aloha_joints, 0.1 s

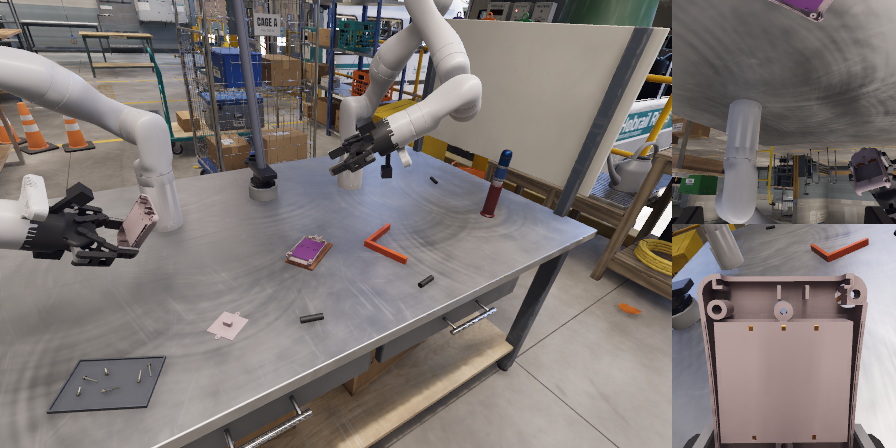R joints -61 54 -35 88 -11 88 117, 388 -426 174, -23 82 -53, 95 7 -29, 69. L joints 0 38 -14 91 -47 82 126, 416 27 269, -45 -74 -50, 86 -50 -5, 85. Camera 1053 -381 554, -71 47 -52, 52 85 6
[-0.001, 0.671, -0.243, 1.583, -0.822, 1.426, 2.202, 1.00, -1.062, 0.945, -0.607, 1.530, -0.195, 1.543, 2.046, 0.80]

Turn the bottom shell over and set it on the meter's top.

[-0.021, 0.717, -0.234, 1.641, -0.936, 1.395, 2.202, 1.00, -1.050, 0.985, -0.622, 1.591, -0.297, 1.495, 1.998, 0.71]
